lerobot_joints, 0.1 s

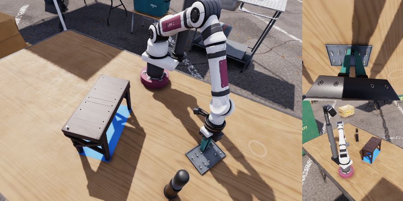R joints -54 50 91 -8 35 -14, 278 392 16, 7 12 -99, -85 53 0, 11. Camera 645 293 619, -59 -28 -76, -49 87 7
{"j1.pos": -54.5, "j2.pos": 50.5, "j3.pos": 91.3, "j4.pos": -7.9, "j5.pos": 35.2, "j6.pos": -13.5, "grip.pos": 14}

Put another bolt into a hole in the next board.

{"j1.pos": -54.5, "j2.pos": 50.5, "j3.pos": 91.3, "j4.pos": -7.9, "j5.pos": 35.2, "j6.pos": -13.6, "grip.pos": 9}
